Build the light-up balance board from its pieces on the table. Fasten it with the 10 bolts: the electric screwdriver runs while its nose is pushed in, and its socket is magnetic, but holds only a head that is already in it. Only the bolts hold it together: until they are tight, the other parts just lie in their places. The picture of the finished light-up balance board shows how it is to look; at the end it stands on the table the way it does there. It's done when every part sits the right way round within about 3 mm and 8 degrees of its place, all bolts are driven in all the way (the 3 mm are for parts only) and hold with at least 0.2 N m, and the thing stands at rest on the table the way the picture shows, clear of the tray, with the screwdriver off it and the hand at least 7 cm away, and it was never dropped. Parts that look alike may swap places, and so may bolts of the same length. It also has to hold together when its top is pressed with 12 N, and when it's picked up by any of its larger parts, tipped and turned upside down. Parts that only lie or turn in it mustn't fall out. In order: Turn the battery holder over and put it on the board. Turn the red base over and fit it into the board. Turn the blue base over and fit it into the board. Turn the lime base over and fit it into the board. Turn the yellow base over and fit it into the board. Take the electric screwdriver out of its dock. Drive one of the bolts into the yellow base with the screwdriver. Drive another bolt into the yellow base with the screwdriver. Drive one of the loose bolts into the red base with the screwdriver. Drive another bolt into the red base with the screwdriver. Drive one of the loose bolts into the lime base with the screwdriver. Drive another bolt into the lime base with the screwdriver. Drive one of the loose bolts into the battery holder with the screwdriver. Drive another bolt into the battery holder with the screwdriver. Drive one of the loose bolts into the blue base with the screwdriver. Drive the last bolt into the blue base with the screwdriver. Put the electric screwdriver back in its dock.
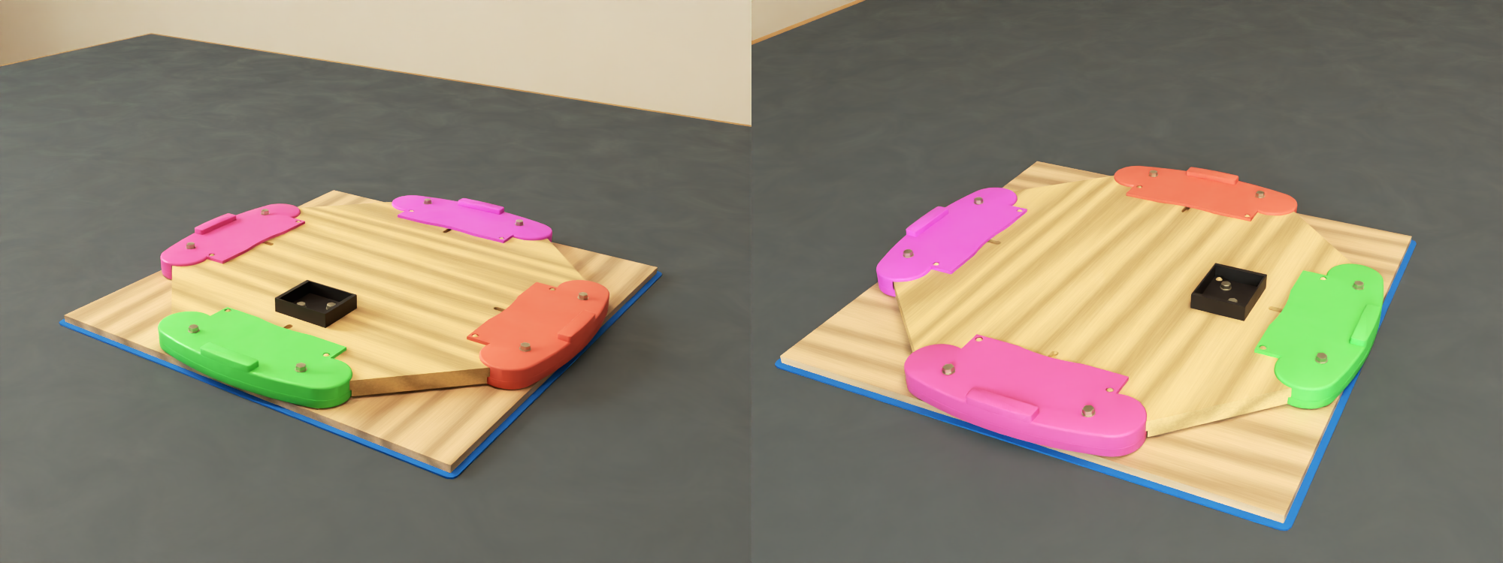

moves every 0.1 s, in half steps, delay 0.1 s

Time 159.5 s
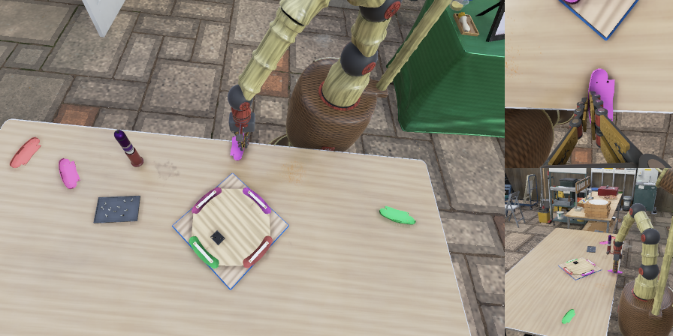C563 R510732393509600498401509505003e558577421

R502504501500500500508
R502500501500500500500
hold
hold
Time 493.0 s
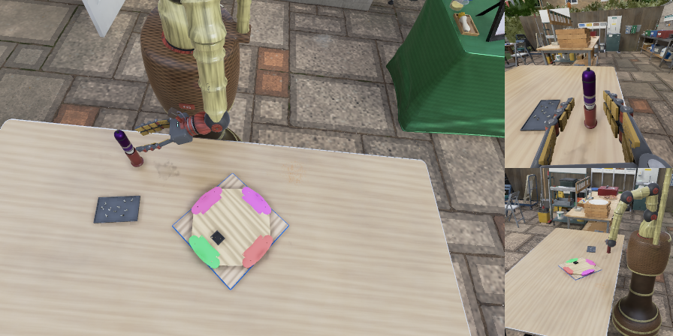C563 R420698374407536492491500600062e476572405

hold
hold
hold
hold
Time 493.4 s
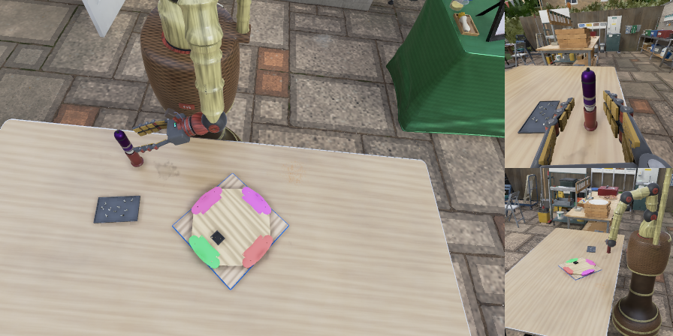C563 R418698374407536492491500600062e475573404

R497498503
hold
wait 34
R496498501
R492498502
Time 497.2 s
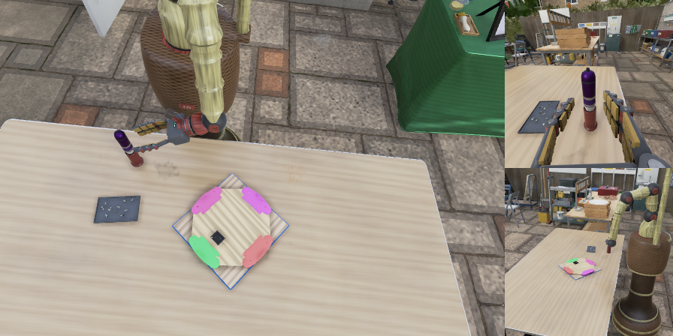C563 R418699374407536492491500600062e475573404

R486500501e498502482
R476504502e494502468
R467508498e488504462
R461514499
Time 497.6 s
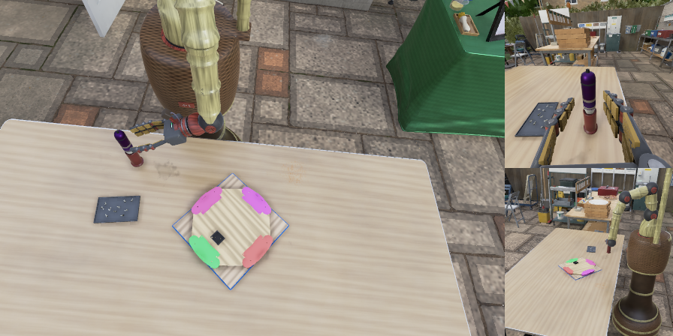C563 R415699374407536492491500600062e474572401

R459514500e474512478
R461510501
R469506499
R480506501
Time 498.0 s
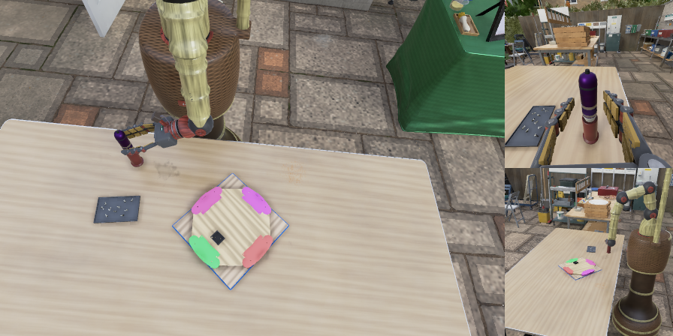C563 R406703373407536492491500600062e468575396

R488502501
R494500501
hold
hold
R499496502498498500460
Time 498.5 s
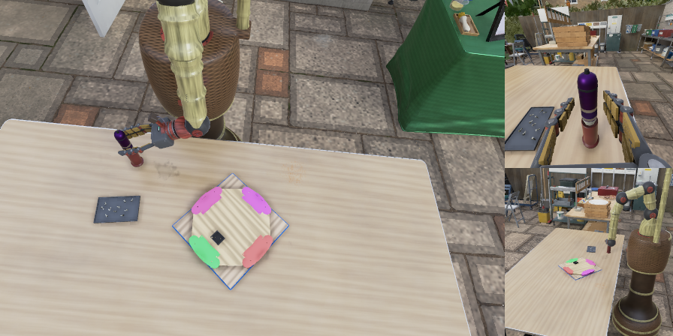C563 R404704373407536492491500600062e466576395

R499496502498498500460
R499498502500500500460
R498498500
R498498500500500498467
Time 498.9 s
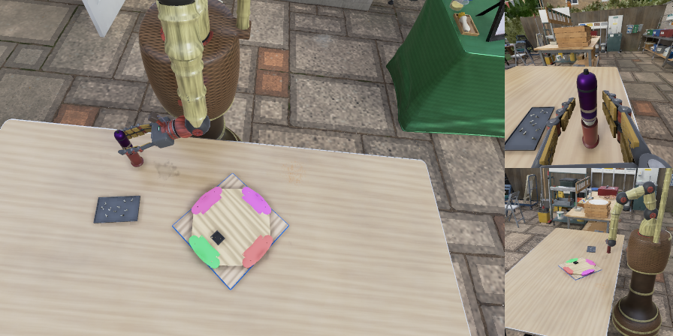C563 R404704374407535491491501600054e466576396

hold
hold
hold
hold
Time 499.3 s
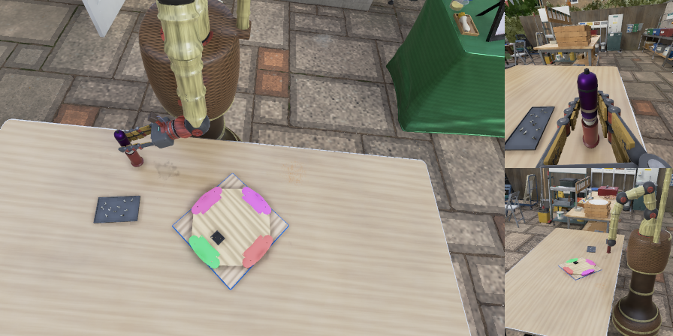C563 R404704373407536491491501600034e466576396

hold
hold
hold
hold
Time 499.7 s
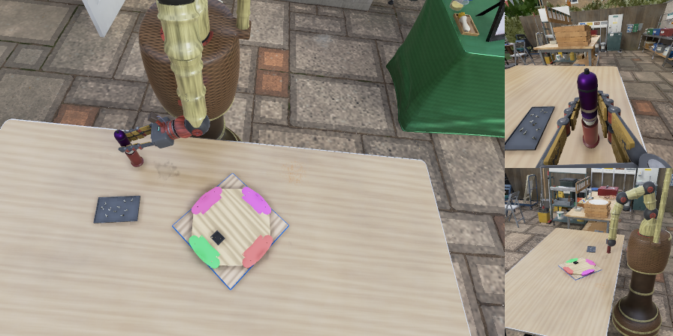C563 R404704373407536491491501600034e466576396

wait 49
R499496502
R499488502
R500476502e502480491
R500454500
R500436500
R499422502
